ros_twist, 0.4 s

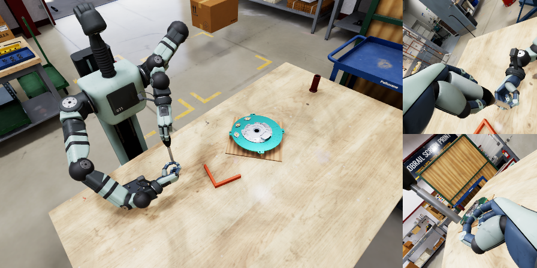R 506 -8 137, -63 76 16, 77 64 0, 0, tips 15 34 90, 16 45 92, 6 38 53, -9 36 47. L 496 -12 301, 6 -7 -100, -85 52 -9, 27, tips 13 -19 104, 21 -58 105, 6 -59 105, -8 -36 47. Base. Camera 1116 -308 983, -55 42 -72, 66 75 -7

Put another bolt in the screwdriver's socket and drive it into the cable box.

right_twist: {linear: {x: -0.001, y: 0.001, z: 0.000}, angular: {x: 0.00, y: 0.00, z: 0.00}}
right_gripper: {position: 0.000}
right_thumb: {thumb_x: 0.000, thumb_y: 0.000, thumb_z: 0.000}
right_index: {index_x: 0.000, index_y: 0.000, index_z: 0.000}
right_middle: {middle_x: 0.000, middle_y: 0.000, middle_z: 0.000}
right_ring: {ring_x: 0.000, ring_y: 0.000, ring_z: 0.000}
left_twist: {linear: {x: -0.014, y: 0.027, z: 0.016}, angular: {x: -0.15, y: -0.13, z: -0.02}}
left_gripper: {position: 0.012}
left_thumb: {thumb_x: 0.000, thumb_y: 0.000, thumb_z: 0.000}
left_index: {index_x: 0.000, index_y: 0.000, index_z: 0.000}
left_middle: {middle_x: 0.000, middle_y: 0.000, middle_z: 0.000}
left_ring: {ring_x: 0.000, ring_y: 0.000, ring_z: 0.000}
cmd_vel: {linear: {x: 0.000, y: 0.000}, angular: {z: 0.000}}
